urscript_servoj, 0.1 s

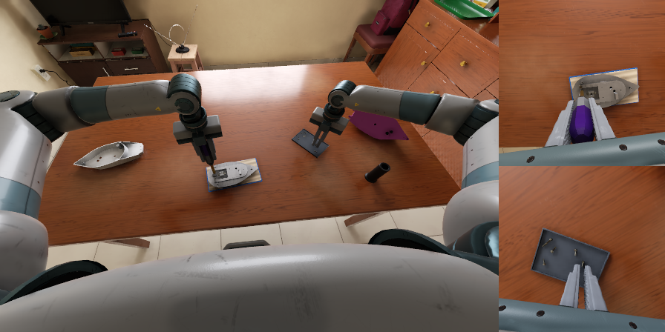R joints 70 54 -91 97 -104 75 84, 586 -357 30, -1 1 -100, -63 -78 0, 9. L joints 77 33 -87 122 -102 92 -84, 482 104 144, -1 -1 -100, 13 -99 1, 29. Torso joints 728. Base. Camera 122 -8 676, 50 -5 -86, -9 -100 0
servoj([1.2226, 0.9340, -1.5858, 1.6907, -1.8128, 1.3028, 1.4715]) # right
rq_move(237) # right
servoj([1.3420, 0.5698, -1.5228, 2.1226, -1.7722, 1.6033, -1.4622]) # left
rq_move(197) # left
set_torso([0.728])
set_base([0.000, 0.000, 0.0000])

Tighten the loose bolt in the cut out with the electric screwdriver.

servoj([1.2230, 0.9346, -1.5857, 1.6919, -1.8129, 1.3032, 1.4720]) # right
rq_move(236) # right
servoj([1.3463, 0.5679, -1.5232, 2.1297, -1.7762, 1.6094, -1.4540]) # left
rq_move(217) # left
set_base([0.000, 0.000, 0.0003])
